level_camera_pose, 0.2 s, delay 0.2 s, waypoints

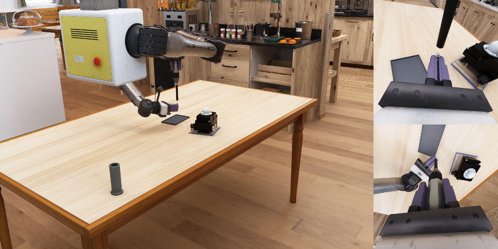R -68 420 2031, 0 100 2, 100 0 -4, 30. L -78 638 2022, 87 16 47, 47 0 -88, 2. Base. Camera 733, -1 34 94, 100 3 0
R483605758500600502600500496030 L480659755587516547547500412002 B500500500

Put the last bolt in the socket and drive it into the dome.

R483605758501600502600499496000 L480657756587516547547500412000
